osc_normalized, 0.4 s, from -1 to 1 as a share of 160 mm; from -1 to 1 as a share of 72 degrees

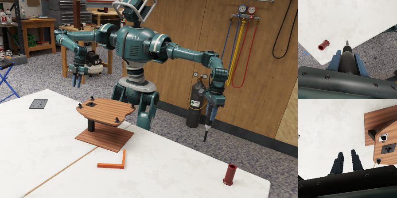R 426 -145 246, 25 5 -97, -18 98 0, 22. L 338 669 293, 0 0 -100, -71 -70 0, 35. Base. Camera 1376 893 808, -80 -44 -41, -52 85 10

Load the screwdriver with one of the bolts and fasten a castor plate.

[0.000, 0.000, 0.000, 0.000, 0.000, 0.000, 0.60, 0.000, 0.000, 0.000, 0.000, 0.000, 0.000, 0.63, -0.092, -0.379, 0.001]
